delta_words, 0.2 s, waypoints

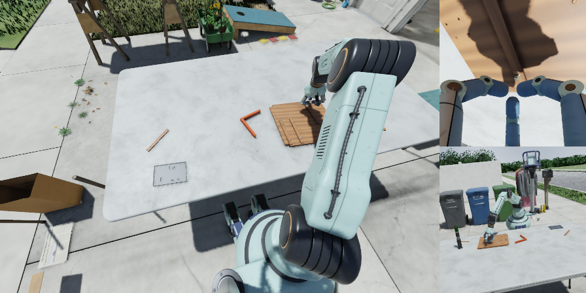R 499 598 599, 33 93 15, -77 17 61, 13, tips 0 -15 132, 12 7 133, -12 7 133. Base. Head -14 62. Camera 650, 0 88 47, 100 0 0

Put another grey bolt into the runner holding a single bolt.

R right 0 tipaway 0 open 1t500500500i500500500m501500500 E499499
